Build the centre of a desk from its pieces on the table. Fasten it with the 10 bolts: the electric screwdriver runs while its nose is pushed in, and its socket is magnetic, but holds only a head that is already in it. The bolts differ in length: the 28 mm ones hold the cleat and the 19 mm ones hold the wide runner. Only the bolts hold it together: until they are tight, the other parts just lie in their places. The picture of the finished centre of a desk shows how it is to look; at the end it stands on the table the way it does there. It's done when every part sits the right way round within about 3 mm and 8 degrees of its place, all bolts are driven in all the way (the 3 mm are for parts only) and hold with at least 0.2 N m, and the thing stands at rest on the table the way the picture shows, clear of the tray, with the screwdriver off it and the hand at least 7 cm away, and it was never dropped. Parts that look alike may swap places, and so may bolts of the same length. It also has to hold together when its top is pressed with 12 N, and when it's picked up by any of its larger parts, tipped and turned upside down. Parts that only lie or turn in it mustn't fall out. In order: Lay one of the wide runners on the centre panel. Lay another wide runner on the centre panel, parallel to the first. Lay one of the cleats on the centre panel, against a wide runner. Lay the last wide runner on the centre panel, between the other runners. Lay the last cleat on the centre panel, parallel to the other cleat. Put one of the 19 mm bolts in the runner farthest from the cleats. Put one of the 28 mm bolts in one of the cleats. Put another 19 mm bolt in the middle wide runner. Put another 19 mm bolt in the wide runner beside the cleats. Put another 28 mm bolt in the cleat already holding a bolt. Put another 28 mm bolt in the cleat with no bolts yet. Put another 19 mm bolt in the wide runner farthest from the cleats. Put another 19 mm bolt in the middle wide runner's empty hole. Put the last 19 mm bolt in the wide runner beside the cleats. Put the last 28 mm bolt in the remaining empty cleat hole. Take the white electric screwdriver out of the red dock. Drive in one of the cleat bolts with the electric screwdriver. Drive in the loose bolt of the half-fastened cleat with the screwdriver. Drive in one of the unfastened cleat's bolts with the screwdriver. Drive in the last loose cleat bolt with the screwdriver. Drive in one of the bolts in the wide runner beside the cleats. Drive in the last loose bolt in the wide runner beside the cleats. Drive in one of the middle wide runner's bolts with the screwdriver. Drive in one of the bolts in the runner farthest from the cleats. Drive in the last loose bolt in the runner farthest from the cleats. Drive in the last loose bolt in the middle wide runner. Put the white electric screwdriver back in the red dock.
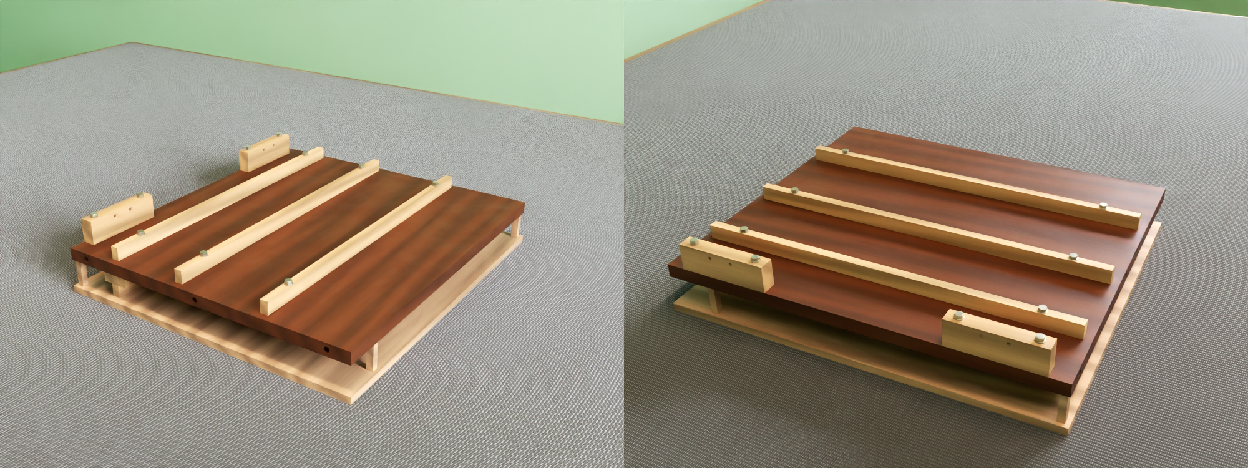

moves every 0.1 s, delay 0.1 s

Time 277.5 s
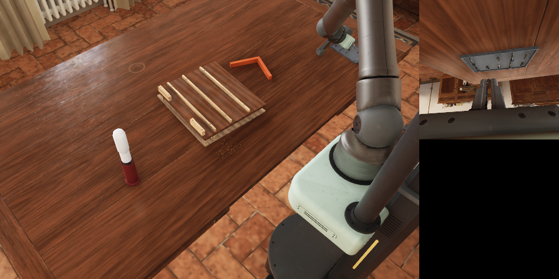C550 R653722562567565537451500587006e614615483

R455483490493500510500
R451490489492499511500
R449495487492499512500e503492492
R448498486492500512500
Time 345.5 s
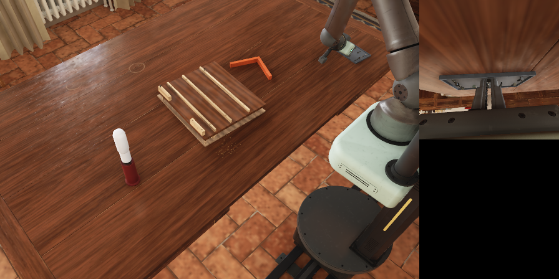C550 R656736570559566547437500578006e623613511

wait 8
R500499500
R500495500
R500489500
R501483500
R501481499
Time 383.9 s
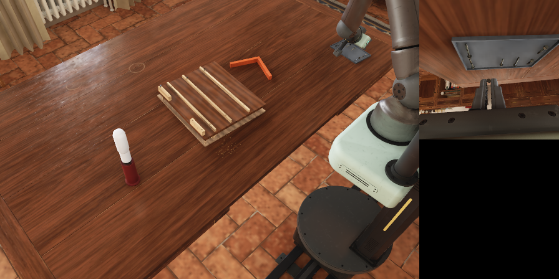C550 R668727570558566547437499578006e632605507

R475486492497500504500
R468481489495500506500
R462479486494500507500
R458481485494500508500
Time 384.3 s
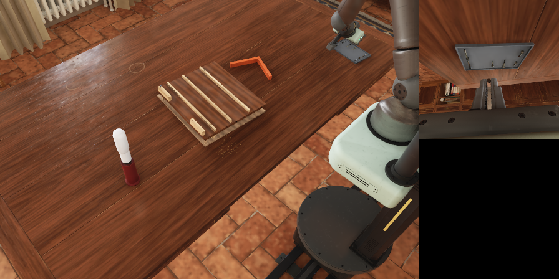C550 R655720566553573544437499577006e631599500

R454485484494500508500
R451490484494500508500
R450495484493500508500
R449498484493500509500
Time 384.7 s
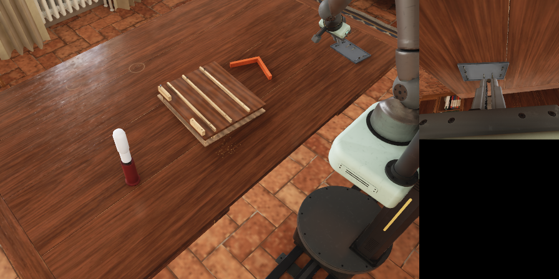C550 R634714559543582537437498577006e630592491

R449500484493501509500
R449500483493501509500
R449500483493500509500
R450500484493500509500e499504505
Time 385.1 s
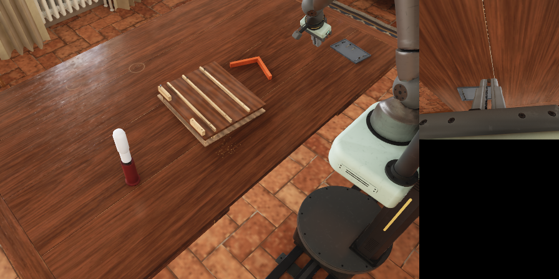C550 R611714552531591528438498578006e629591489

R450500484493500509500
R449498484493500509500
R448497483493500509500
R448498483493500509500
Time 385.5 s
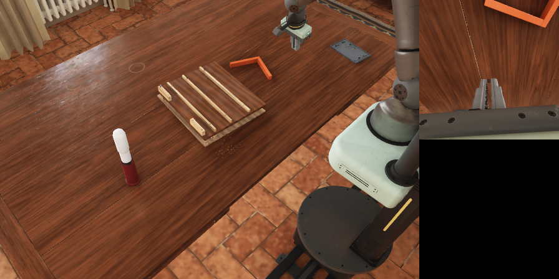C550 R588713545518597518438497578006e627593491

R450498484494500509500
R451498484494500509500
R450498483493501509500
R448498482493501509500
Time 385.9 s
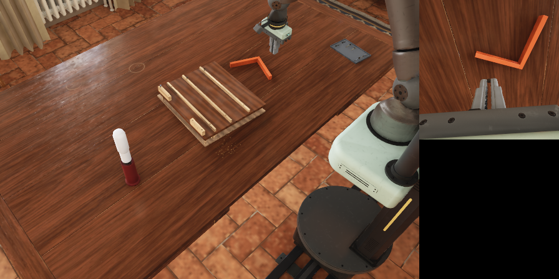C550 R565712537505600508439497579006e623597494

R448498482493500509500
R449498481493500509500
R450499483493500509500
R449498484493500509500
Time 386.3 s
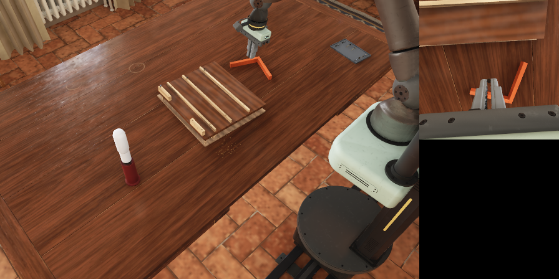C550 R542711530492600497440497580006e617603498

R449498484494500509500
R449497483494500509500
R448497483493501509500
R448497482493501510500
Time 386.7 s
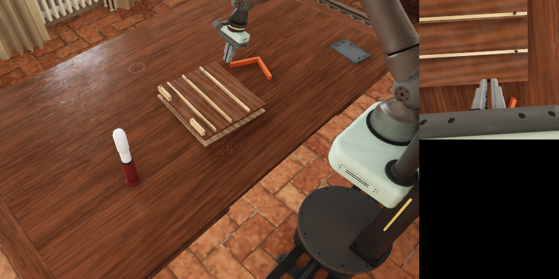C550 R519710522479597487440497580006e609611502

R449497482493500510500e481525507
R448497481493500509500
R447499482494500509500
R447501483494500509500
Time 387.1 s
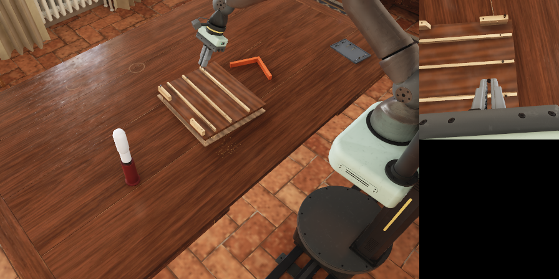C550 R493709513464590476441497580006e596625504

R451505484494501508500
R457510486494501508500
R466513489495500507500
R476516493497500505500
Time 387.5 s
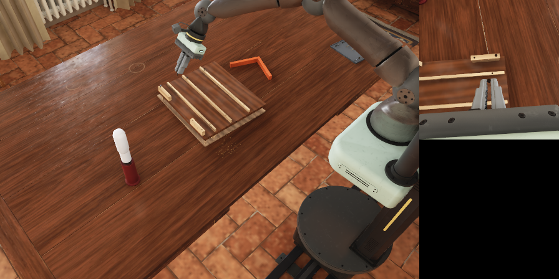C550 R475712508455584469441498581006e587637503

R487518496
R495517498
R499513500
R501508501
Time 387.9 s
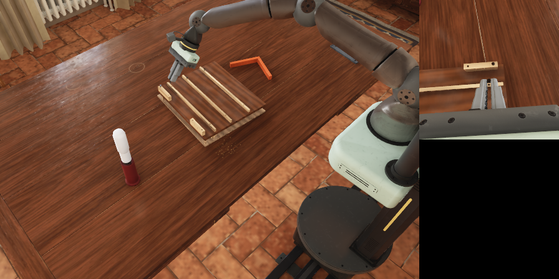C550 R470720506452582468441498581006e581647502

R501505501
R501503500
hold
hold
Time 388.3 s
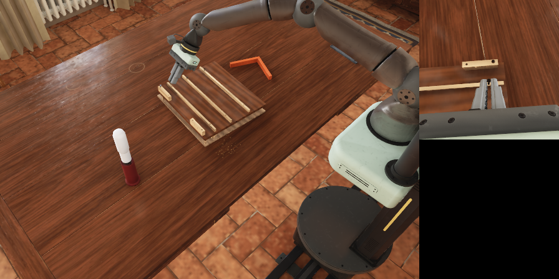C550 R470721506452582468441498581006e581647502

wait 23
R500501501
R501503501
R502504501
hold
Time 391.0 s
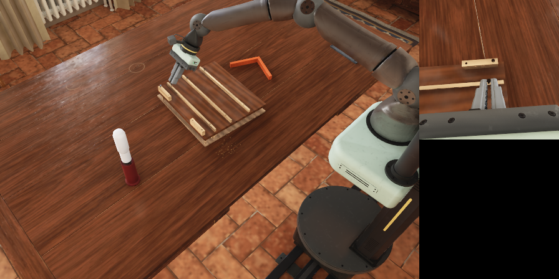C550 R470722507453582468441498581006e582647502

hold
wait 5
R500501500
R500503500
R500504499
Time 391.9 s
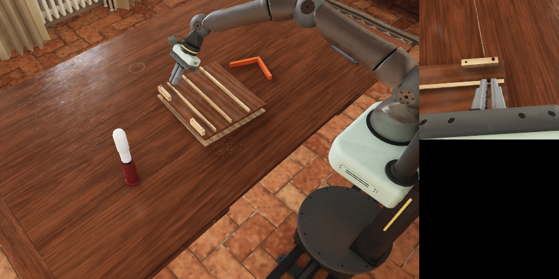C550 R470722507452582468441498581006e582647503

R500504499
hold
R500500500500500500500
hold
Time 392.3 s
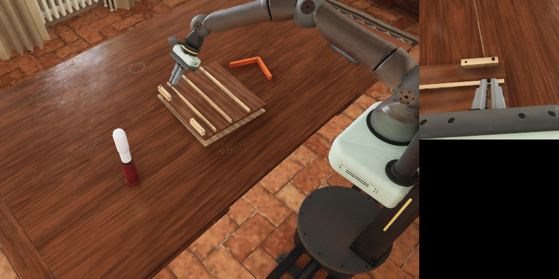C550 R470722507452582468442497581006e582648503

hold
hold
hold
R500500500
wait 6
R501499499
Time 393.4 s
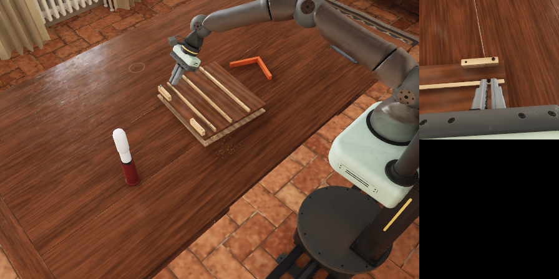C550 R470723507452582468442497581006e582647503

R501498499
R501497500
hold
hold
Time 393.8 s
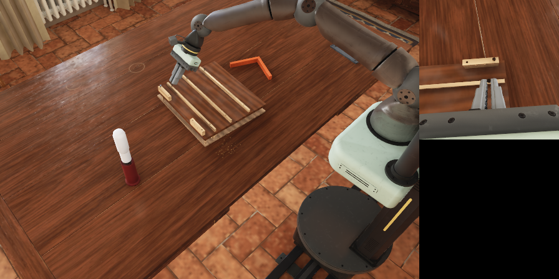C550 R471722507452582468442497581006e582647503

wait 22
R499500500
R498500500
hold
hold
hold
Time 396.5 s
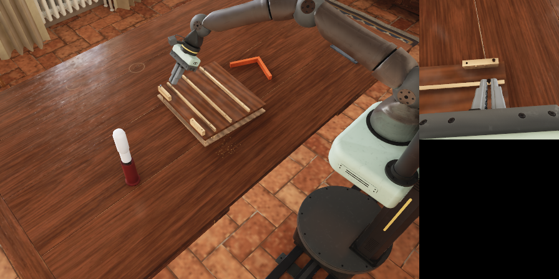C550 R470722507452582468442497581006e582647503

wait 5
R500501501
R501501501
R501501501
hold
hold
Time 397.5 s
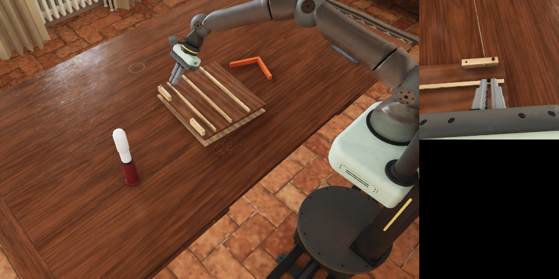C550 R471722507452582468442497581006e582647503

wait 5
R499502500
R499504500
hold
R500500500
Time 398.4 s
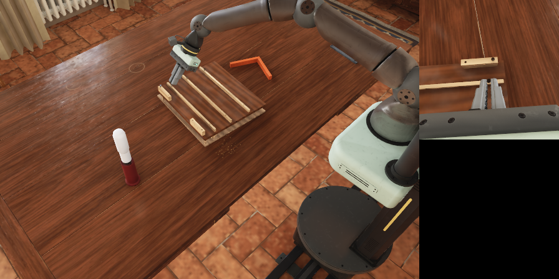C550 R470722507452582468442497581006e582648503

hold
hold
hold
hold
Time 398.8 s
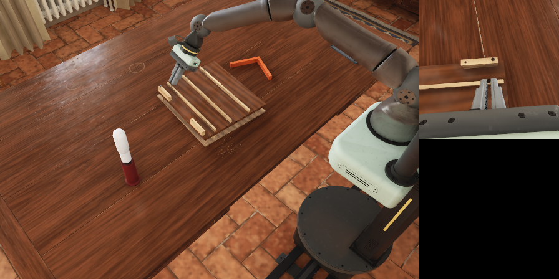C550 R470722507452582468442497581006e582648503

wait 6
R500499500
R500498500
R500497500
hold
hold
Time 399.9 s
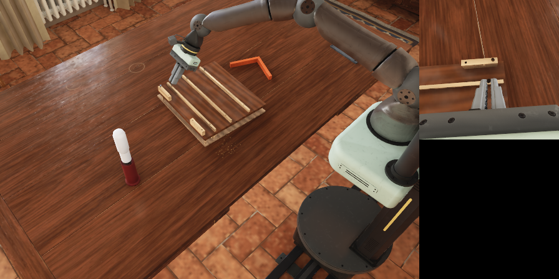C550 R470722507452582468442497581006e582647503

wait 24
R501500500
R501500499
hold
R500500500
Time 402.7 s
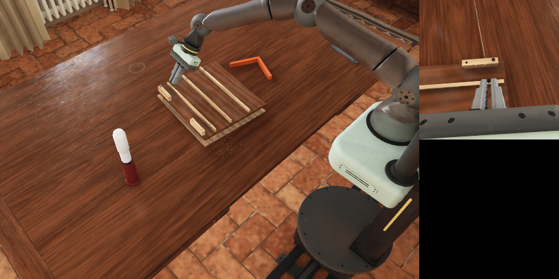C550 R470722507452582468442497581006e582647503

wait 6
R500501500
R500504500
R500506500
hold
